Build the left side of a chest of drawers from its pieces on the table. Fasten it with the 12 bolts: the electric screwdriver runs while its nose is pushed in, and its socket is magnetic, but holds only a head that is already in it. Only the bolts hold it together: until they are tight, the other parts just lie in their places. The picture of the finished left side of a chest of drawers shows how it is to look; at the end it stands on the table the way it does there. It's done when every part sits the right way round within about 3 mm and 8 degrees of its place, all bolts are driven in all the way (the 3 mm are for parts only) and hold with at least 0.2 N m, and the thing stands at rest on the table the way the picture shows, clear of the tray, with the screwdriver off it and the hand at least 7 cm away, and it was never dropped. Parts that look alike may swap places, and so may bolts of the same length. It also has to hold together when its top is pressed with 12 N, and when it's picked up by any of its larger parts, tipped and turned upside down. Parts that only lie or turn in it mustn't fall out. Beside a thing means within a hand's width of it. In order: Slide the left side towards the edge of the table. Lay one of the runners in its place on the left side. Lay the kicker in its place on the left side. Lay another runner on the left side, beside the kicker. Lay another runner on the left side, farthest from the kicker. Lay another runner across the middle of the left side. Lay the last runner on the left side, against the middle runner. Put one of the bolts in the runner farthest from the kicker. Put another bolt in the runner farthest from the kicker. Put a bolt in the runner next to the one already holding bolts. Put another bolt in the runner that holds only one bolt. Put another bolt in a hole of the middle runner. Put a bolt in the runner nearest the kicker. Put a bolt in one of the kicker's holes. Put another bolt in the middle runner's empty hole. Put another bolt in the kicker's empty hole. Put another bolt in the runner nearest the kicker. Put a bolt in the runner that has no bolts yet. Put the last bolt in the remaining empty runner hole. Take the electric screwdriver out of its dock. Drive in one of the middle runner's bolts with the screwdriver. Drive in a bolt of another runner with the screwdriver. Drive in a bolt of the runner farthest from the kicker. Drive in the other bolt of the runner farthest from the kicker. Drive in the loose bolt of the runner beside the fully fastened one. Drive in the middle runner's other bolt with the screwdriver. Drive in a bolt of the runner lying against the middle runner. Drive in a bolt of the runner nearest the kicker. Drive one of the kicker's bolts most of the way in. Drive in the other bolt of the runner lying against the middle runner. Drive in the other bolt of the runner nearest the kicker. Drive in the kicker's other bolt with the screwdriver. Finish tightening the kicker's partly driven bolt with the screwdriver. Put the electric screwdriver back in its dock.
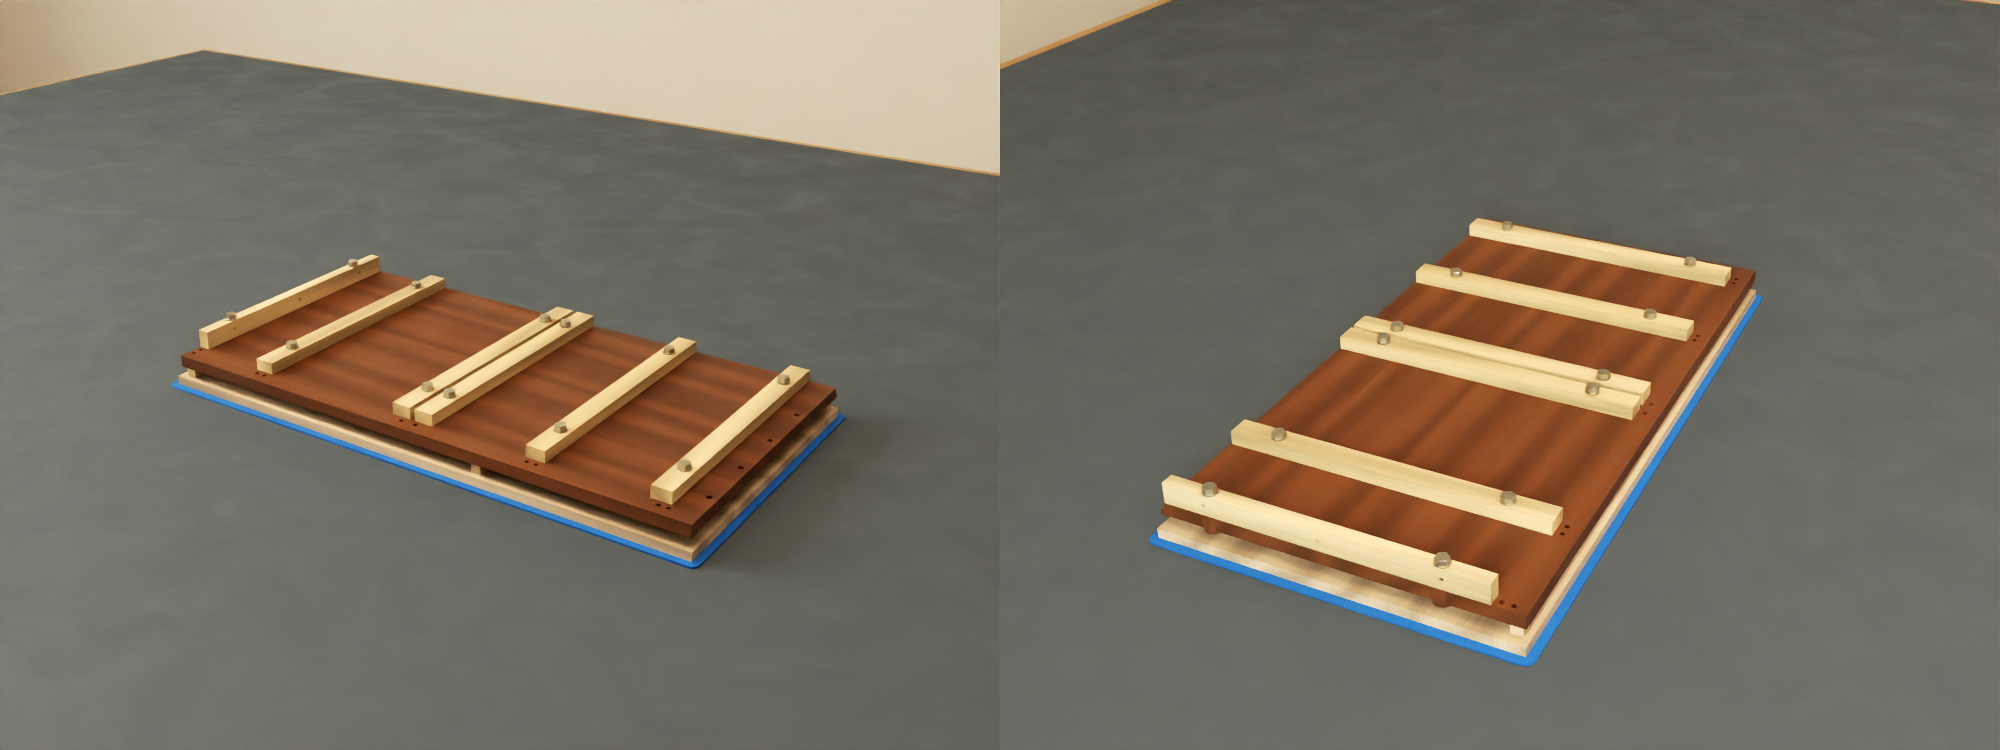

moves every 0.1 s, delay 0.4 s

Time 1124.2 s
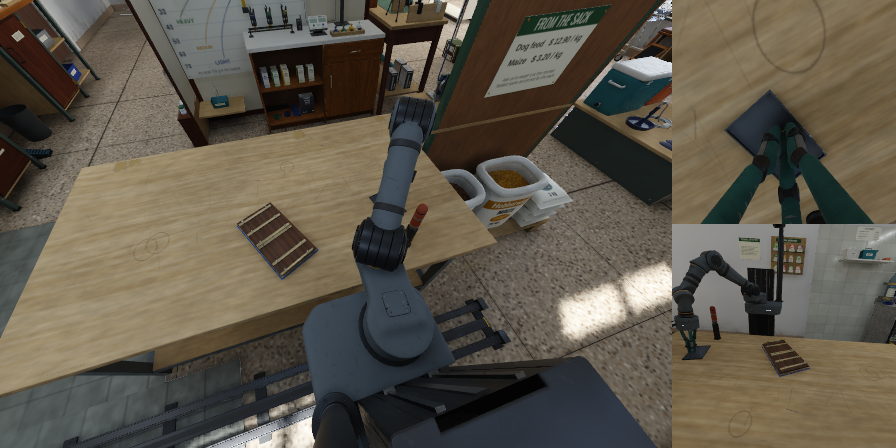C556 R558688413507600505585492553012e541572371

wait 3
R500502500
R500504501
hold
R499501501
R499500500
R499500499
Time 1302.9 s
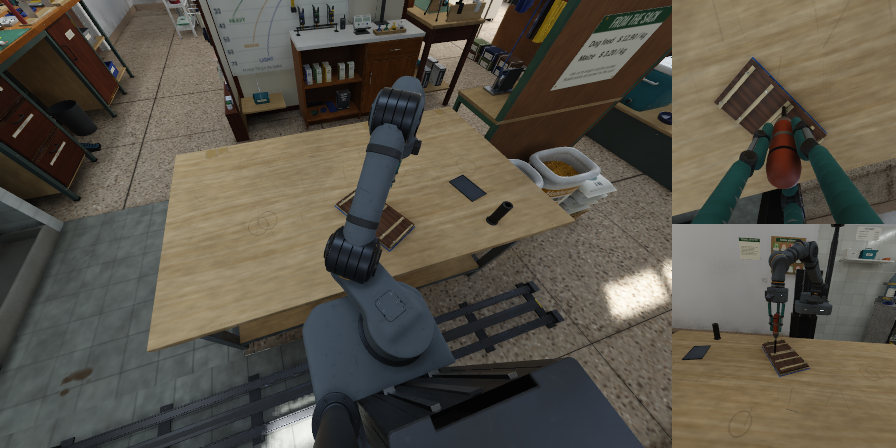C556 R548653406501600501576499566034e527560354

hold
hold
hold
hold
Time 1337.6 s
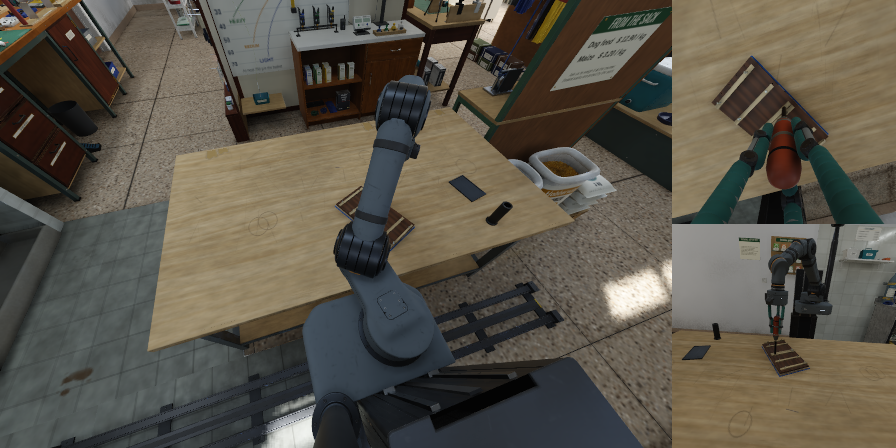C556 R548657406500600500576499565033e530558356

hold
hold
hold
hold
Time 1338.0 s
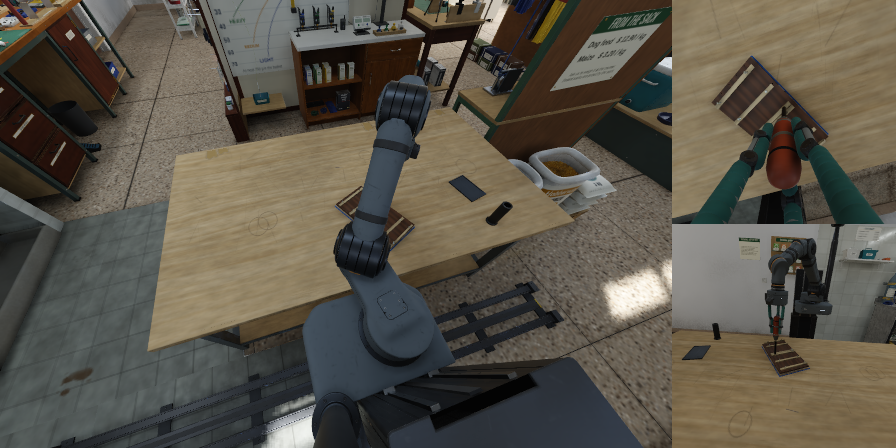C556 R548657406500600500576499565033e530558356

hold
hold
hold
hold
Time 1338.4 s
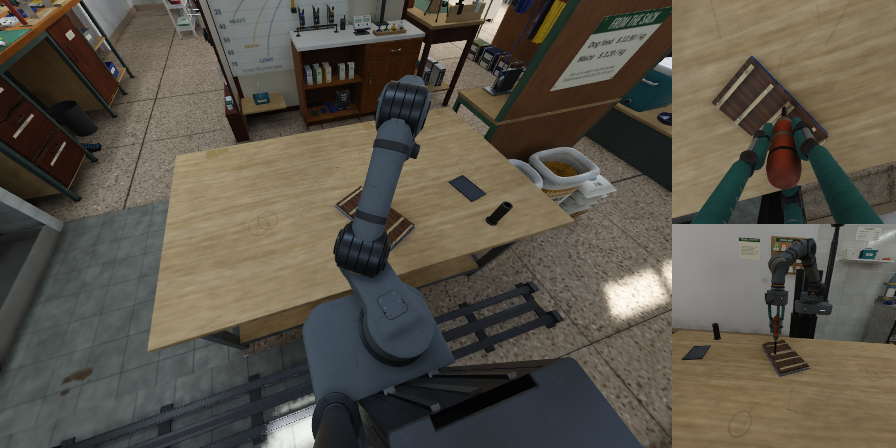C556 R548657406500600500576499565033e530558356

hold
hold
hold
hold
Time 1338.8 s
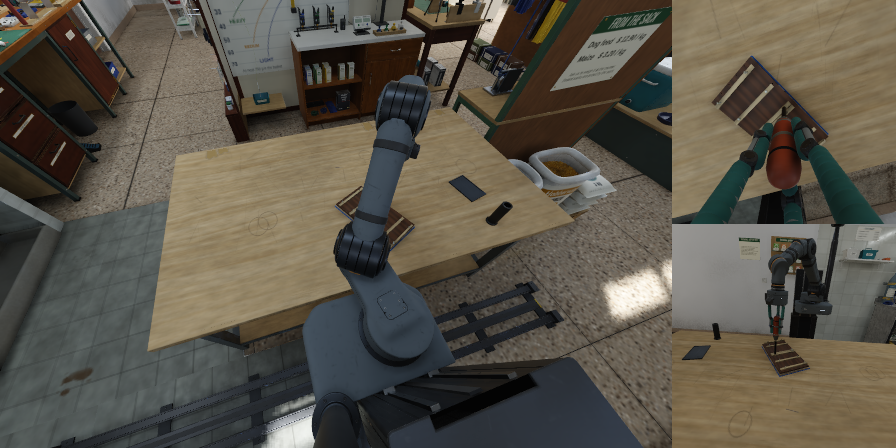C556 R548657406500600500576499565033e530558356

hold
hold
hold
hold
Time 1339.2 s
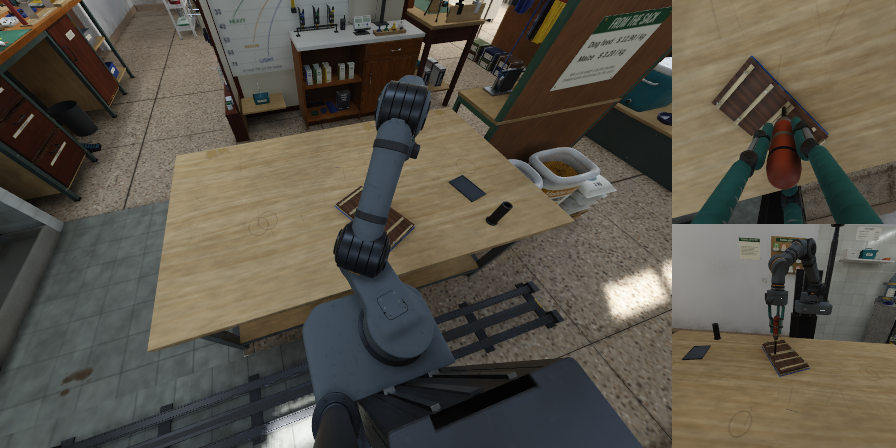C556 R548657406500600500576499565033e530558356

hold
hold
hold
hold
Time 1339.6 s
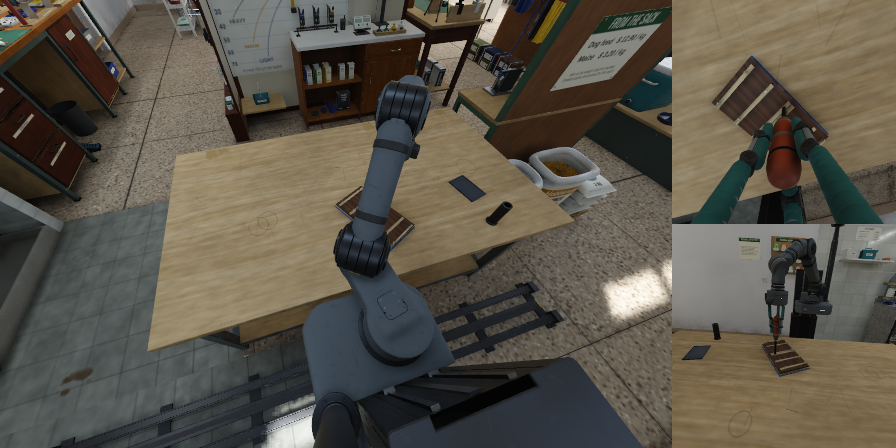C556 R548657406500600500576499565033e530558356

hold
R500504500
R499502500
R499501500
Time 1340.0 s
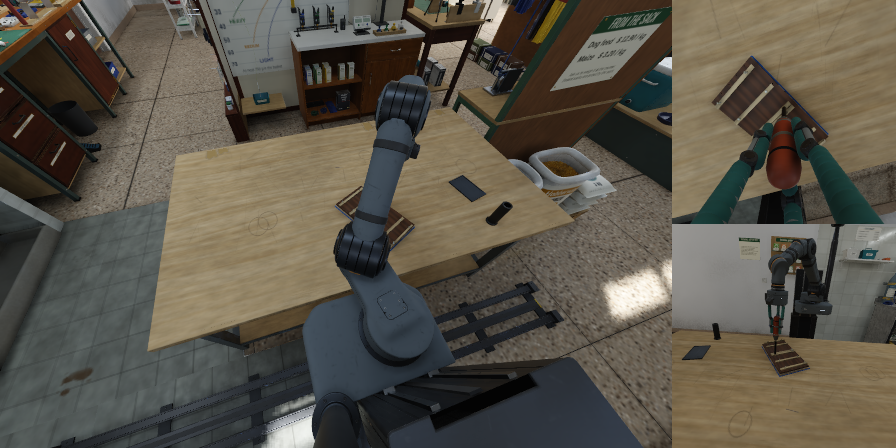C556 R548657406500600500576499565033e530558356

R499500500
R499499499
R499498499
R499498499
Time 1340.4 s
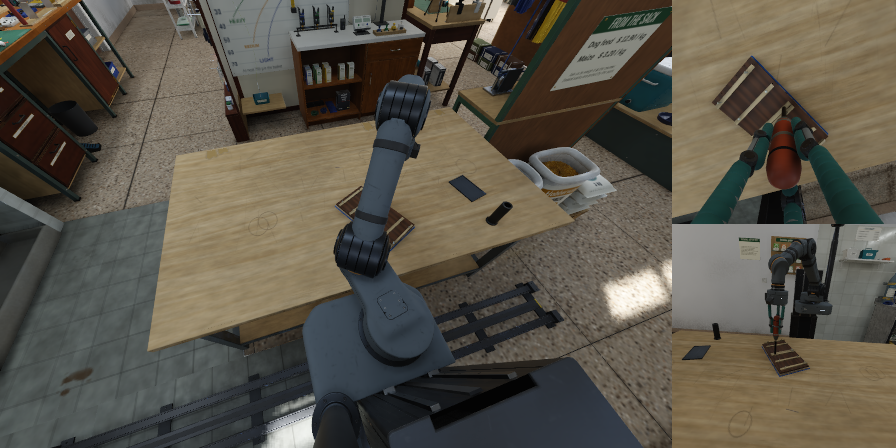C556 R548657406500600500576499565033e529558356

R499496500
R498492501
R496487502
R491487508500501500500
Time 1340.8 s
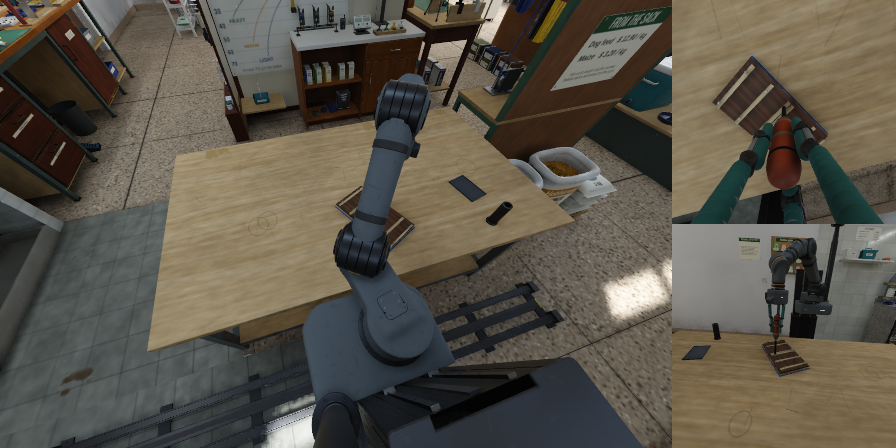C556 R548656406501600500576499565033e529557355

R482489515500502500500
R477493518500503500500
R476495518
R480498515501502501500
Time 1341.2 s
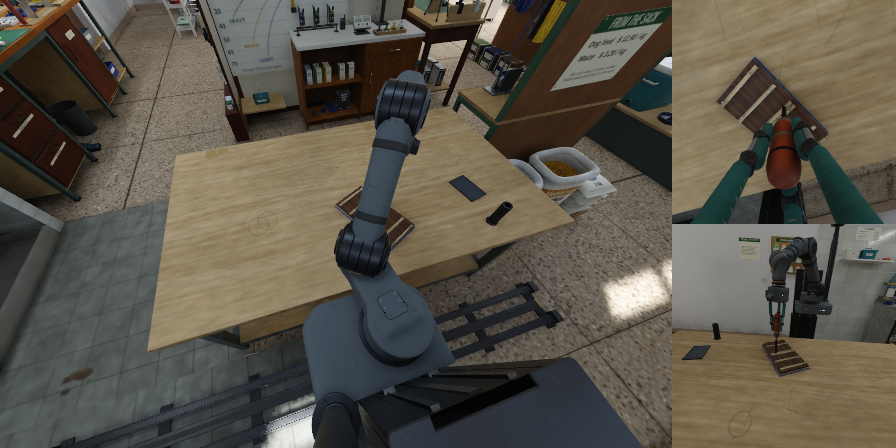C556 R545651408500600500576500565033e528557355

R485499512
R492500506
hold
R500499500
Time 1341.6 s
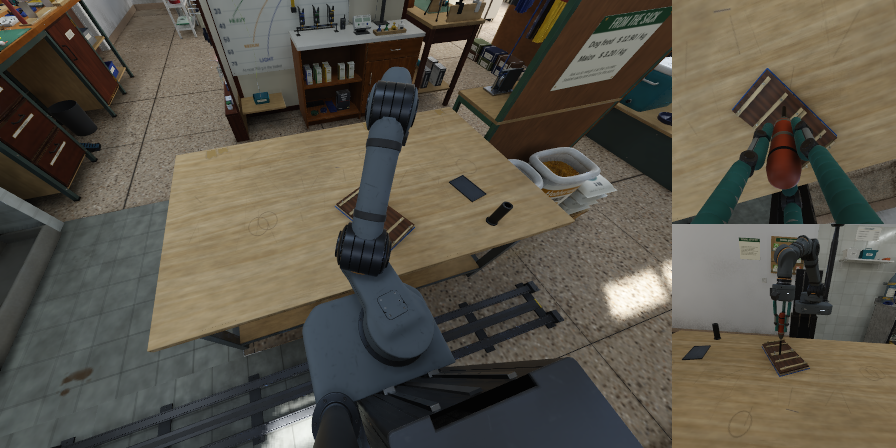C556 R537650415500600500578500562033e524560359

hold
hold
hold
hold
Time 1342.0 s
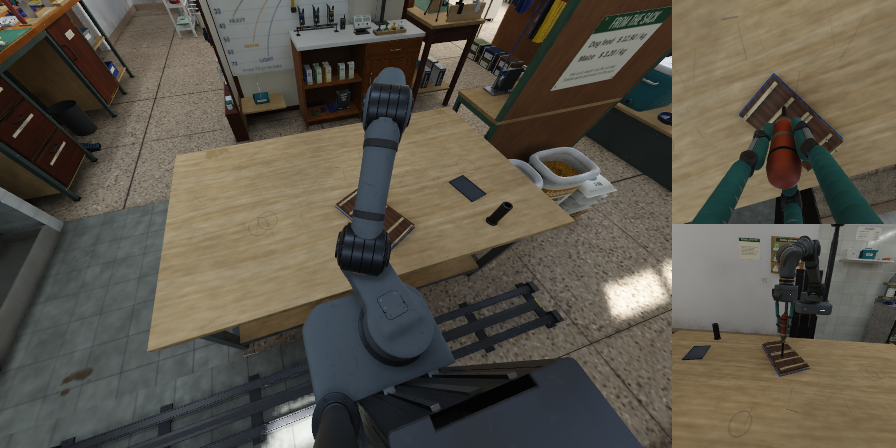C556 R534650416500600500578500562033e523561360

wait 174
R501499500
R502500501
R504501502
R505503502
R504504501
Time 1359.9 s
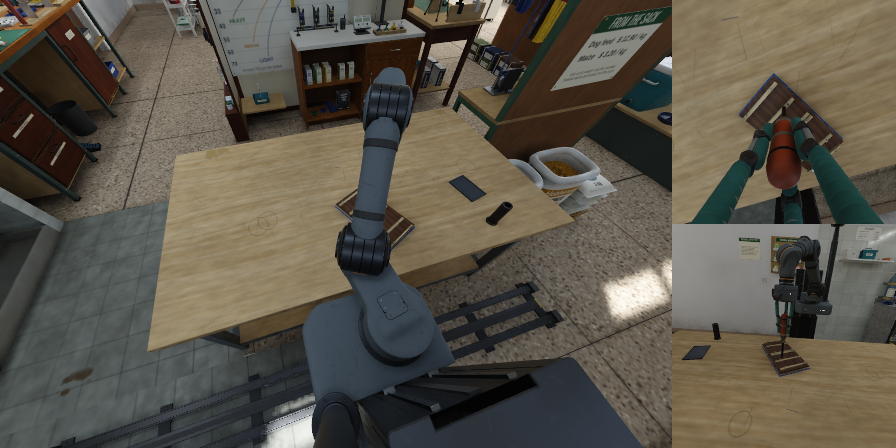C556 R535650416500600500578500562033e523561360

R503504501500501500500
R502503501
R501503500
hold
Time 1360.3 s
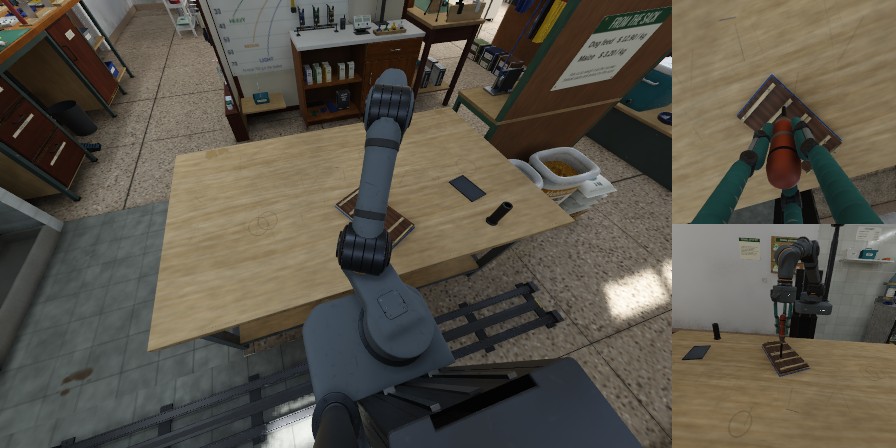C556 R536652417500600500578500562033e524562361

hold
hold
hold
hold
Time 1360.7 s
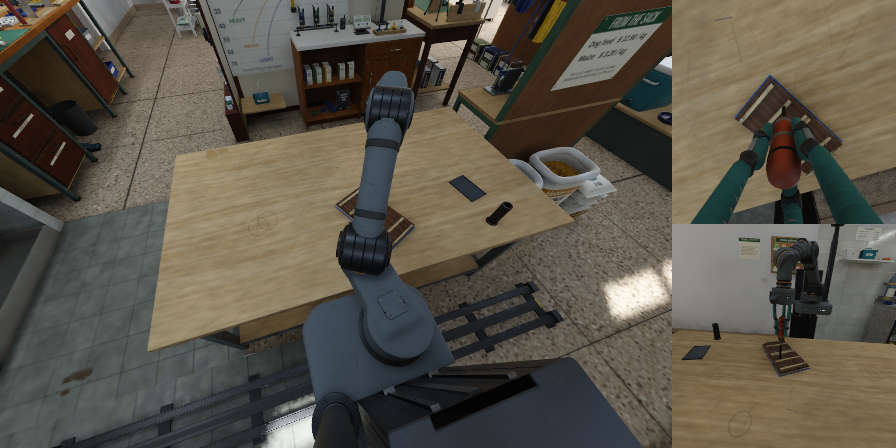C556 R537654417499600500579500561033e525562362

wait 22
R501499500
R502498500
hold
hold
hold
R500499500
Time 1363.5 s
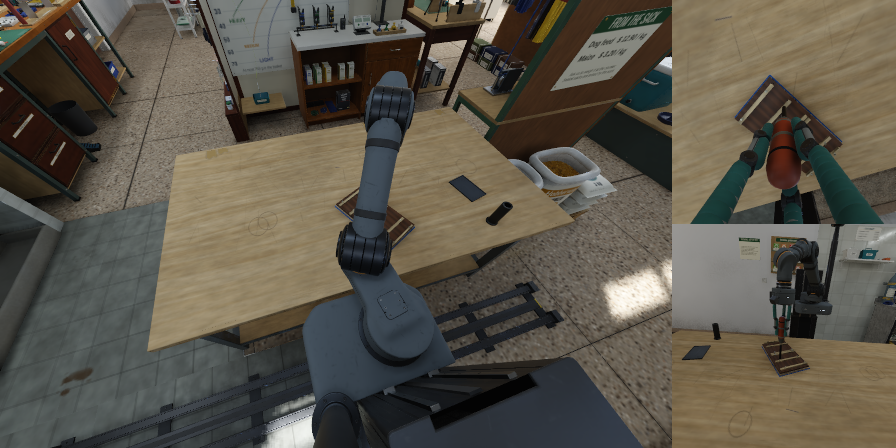C556 R537653417500600500579500561033e525562362

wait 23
R500500500
R500501500
R500502500
hold
hold
hold
hold
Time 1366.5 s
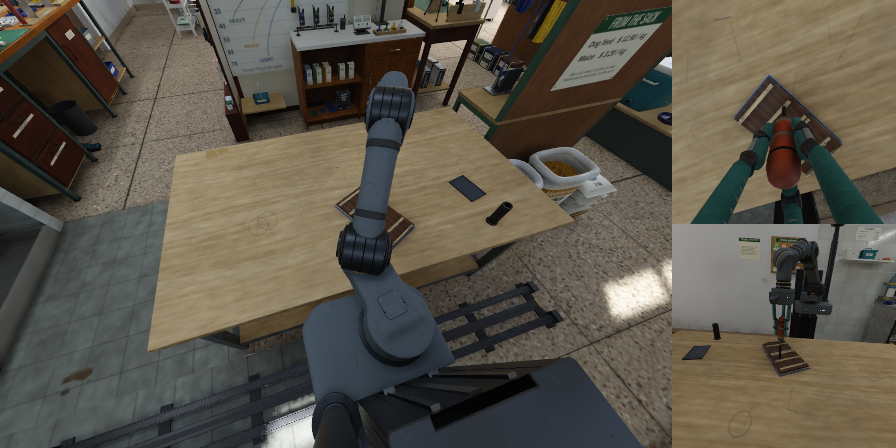C556 R537654418500600500579500561033e525563362

hold
hold
hold
hold
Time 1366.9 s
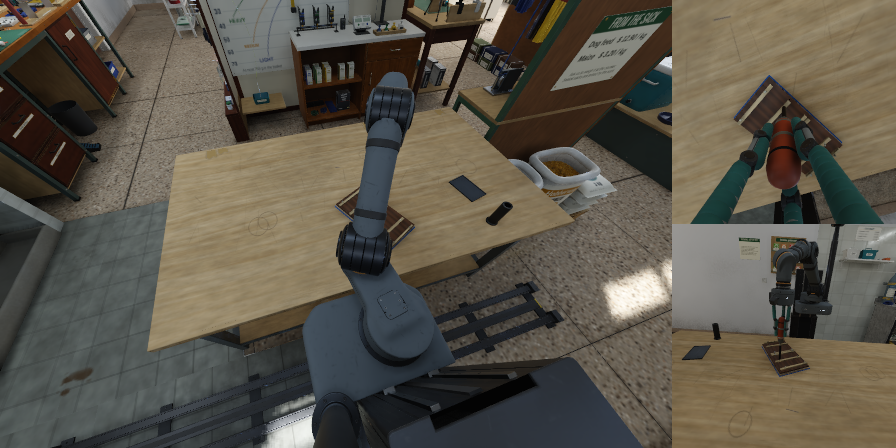C556 R537654418500600500579500561033e525563362

hold
hold
hold
hold
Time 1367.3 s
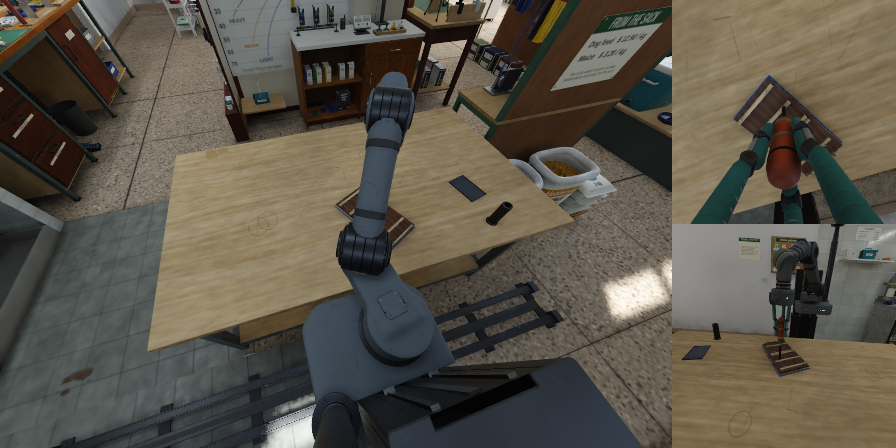C556 R537654418500600500579500561033e525563362

hold
hold
hold
hold
hold
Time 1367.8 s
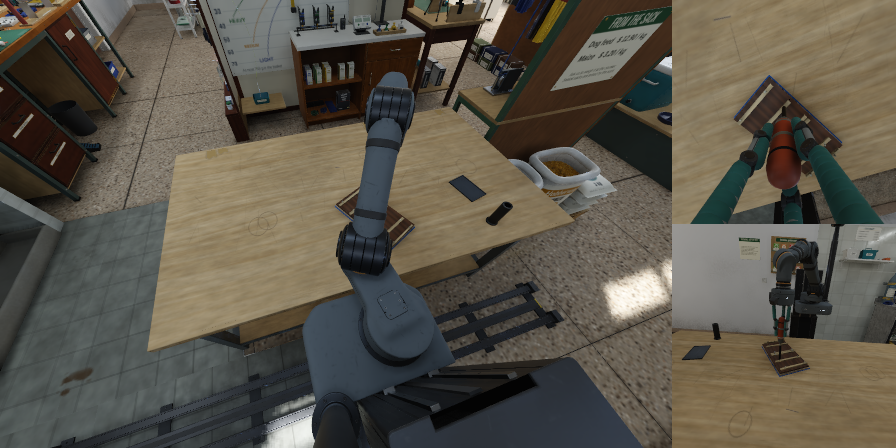C556 R537654418500600500579500561033e525563362

hold
hold
hold
hold
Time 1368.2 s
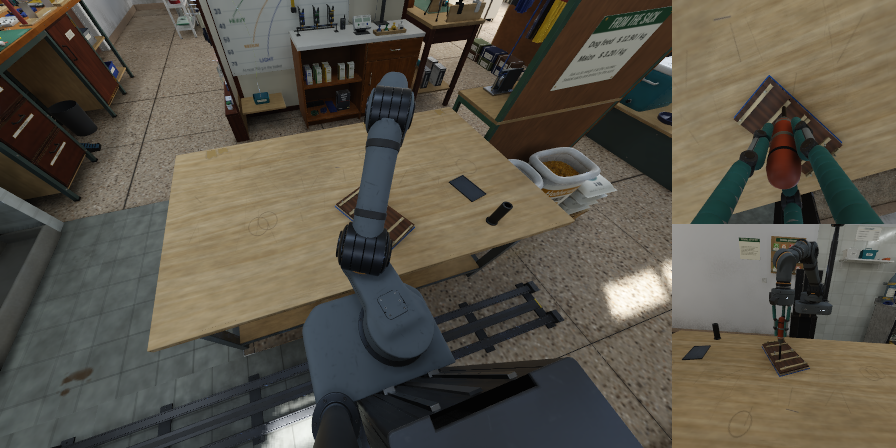C556 R537654418500600500579500561033e525563362

hold
hold
hold
hold
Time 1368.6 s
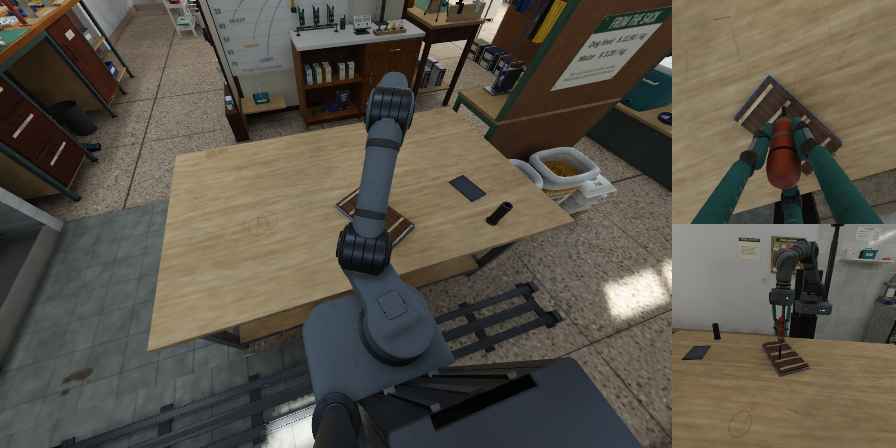C556 R537654418500600500579500561033e525563362

hold
hold
hold
hold
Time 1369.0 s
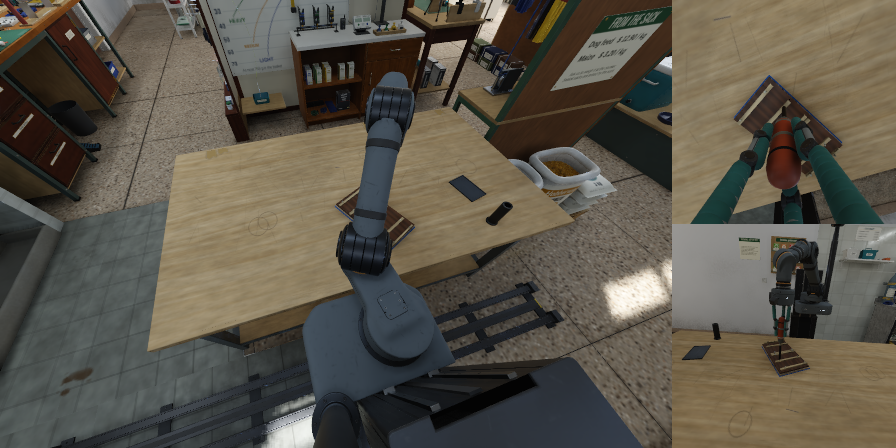C556 R537654418500600500579500561033e525563362

hold
R500502499
R500506499
R500508499
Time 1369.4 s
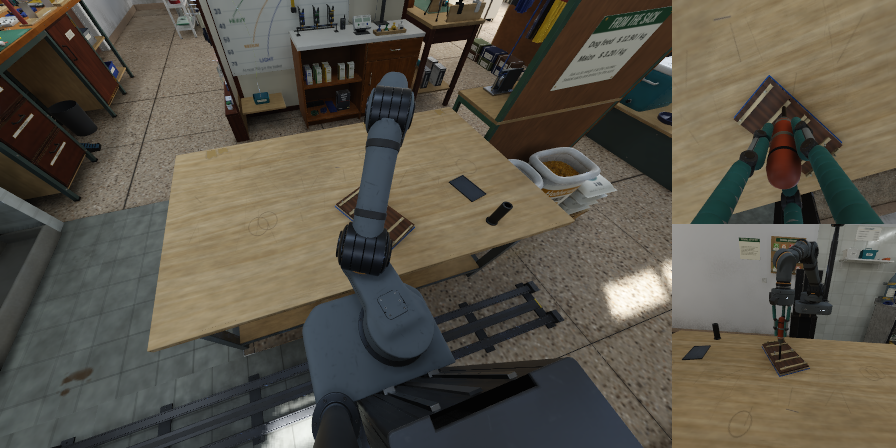C556 R537654418500600500579500561033e525563362

R500509500
R499506500
R499505500
hold
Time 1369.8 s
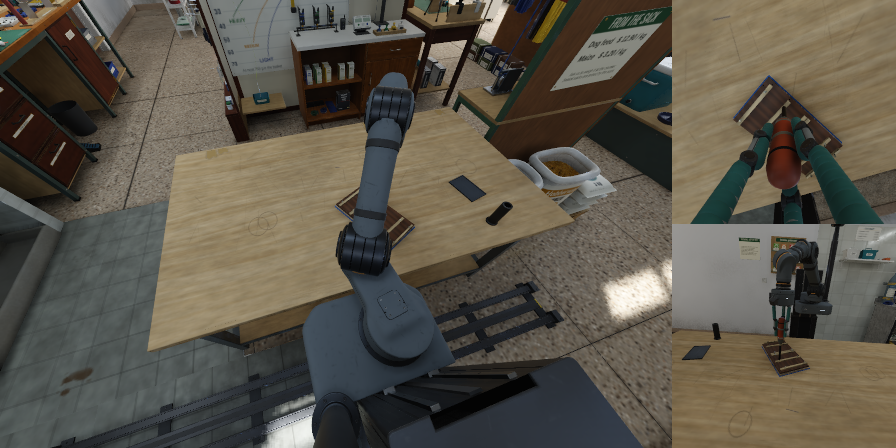C556 R537655418500600501579500561033e525563363

hold
hold
R500505500
hold
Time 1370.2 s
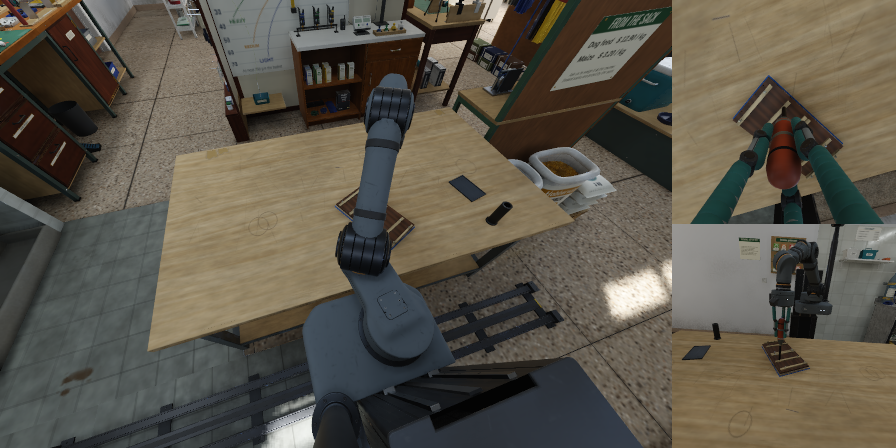C556 R537656418500600501579500561033e525563363

hold
R499505500
hold
hold
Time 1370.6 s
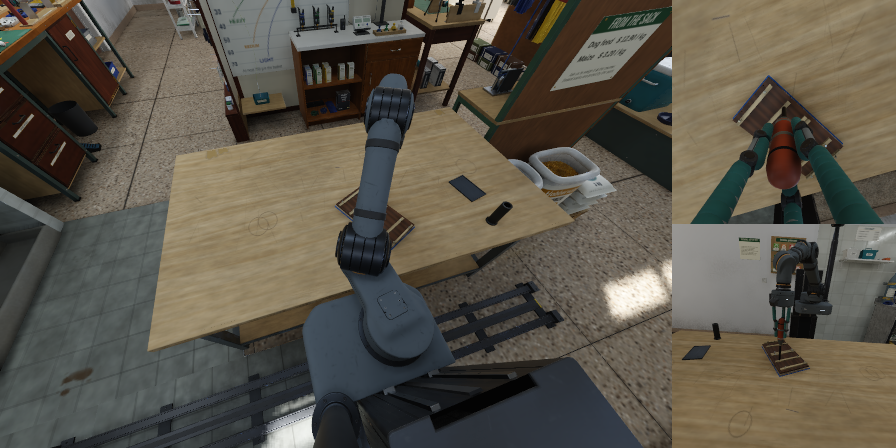C556 R537656418500600501579500561033e525563363

R500506500
hold
R500505500
hold
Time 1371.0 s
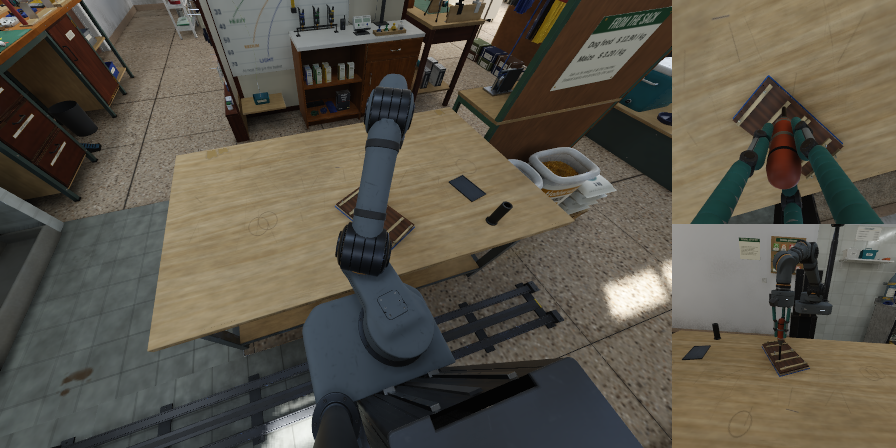C556 R537656418500600501579500561033e525563363

R499505500
hold
hold
R500505500
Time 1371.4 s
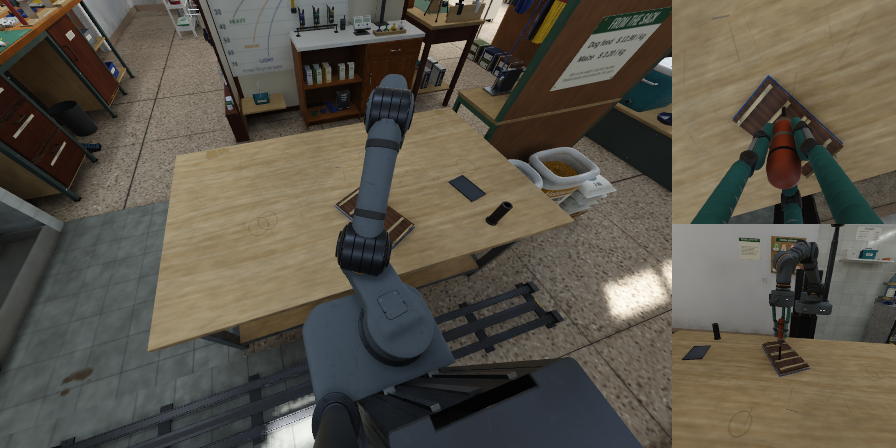C556 R537656418500600501579500561033e525564363

hold
R500506500
hold
R499505500
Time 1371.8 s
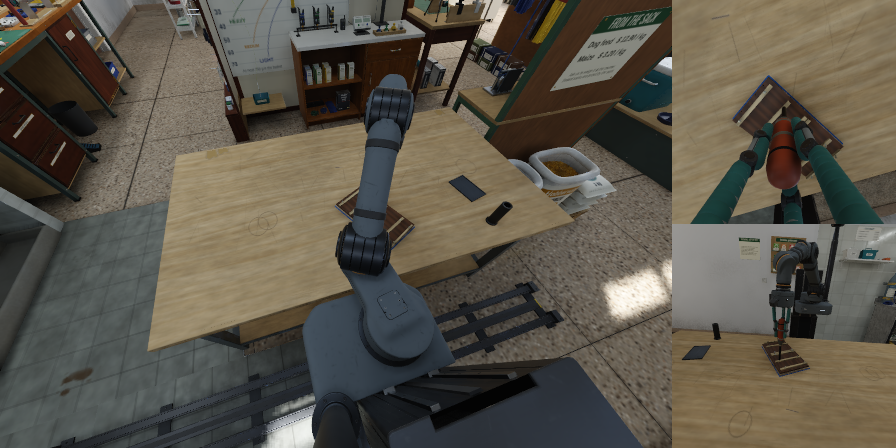C556 R537656418500600501579500561033e525564363

hold
hold
hold
R500505500
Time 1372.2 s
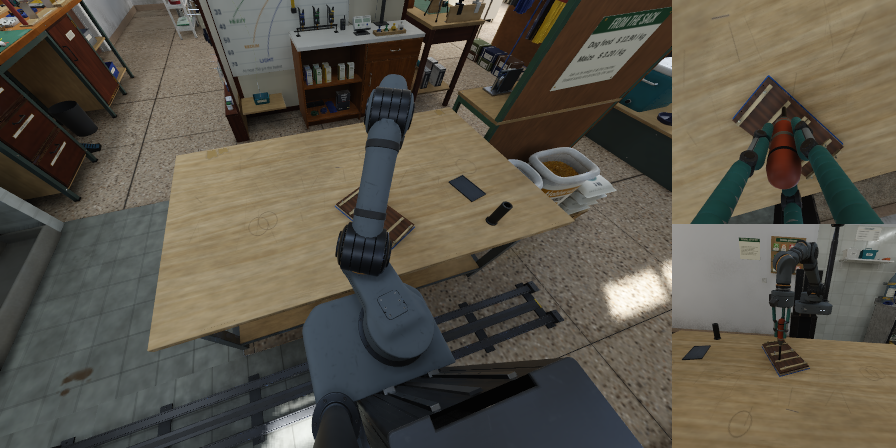C556 R537656418500600501579500561033e525564363

hold
hold
R499506500
hold
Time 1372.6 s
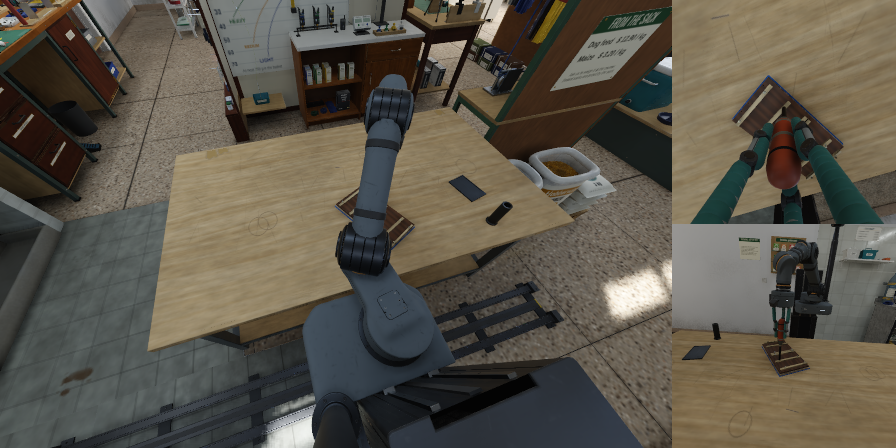C556 R537656418500600501579500561033e525564363

R499505500
hold
hold
R500505499
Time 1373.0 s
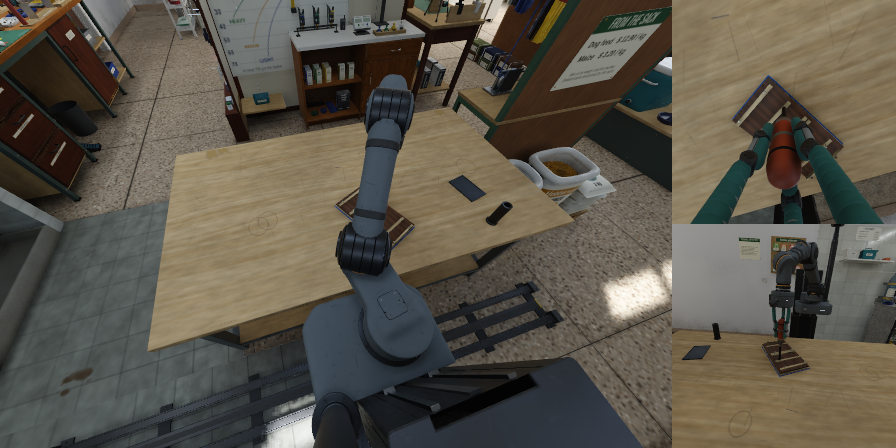C556 R537656418500600501579500561033e525564364

hold
hold
R499505500
hold
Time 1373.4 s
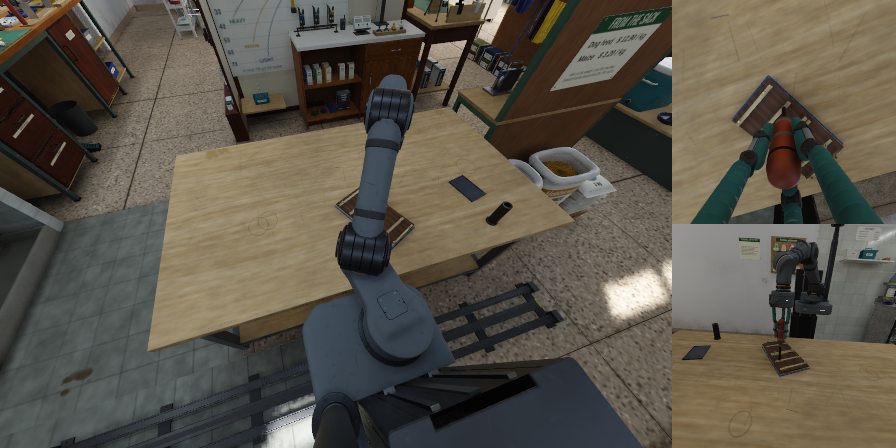C556 R537657418500600501579500561033e525564363

hold
hold
hold
R500505500
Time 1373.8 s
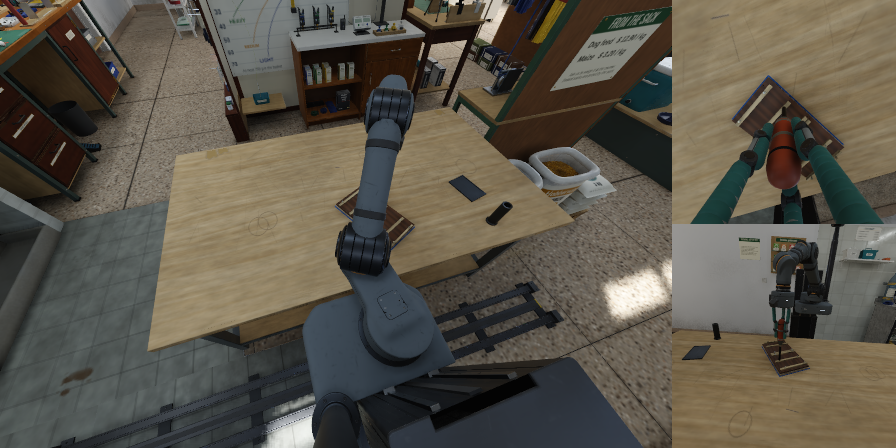C556 R537657418500600501579500561033e525564363

hold
hold
hold
hold
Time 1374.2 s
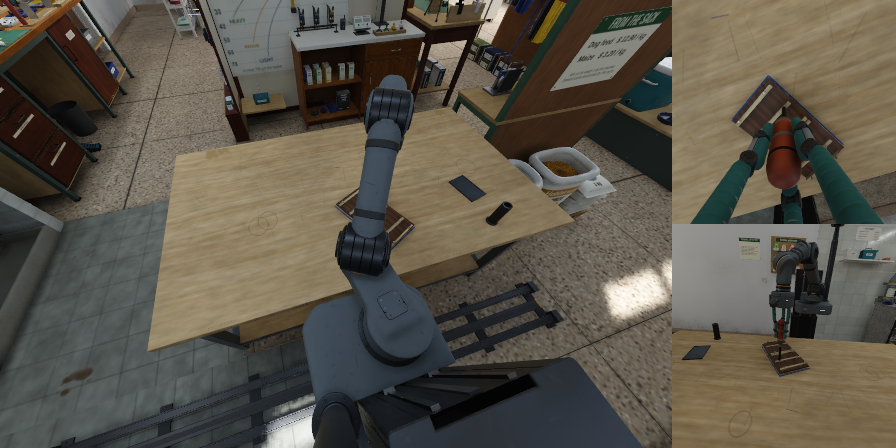C556 R537657418500600501579500561033e525564363

R499505500
hold
hold
hold
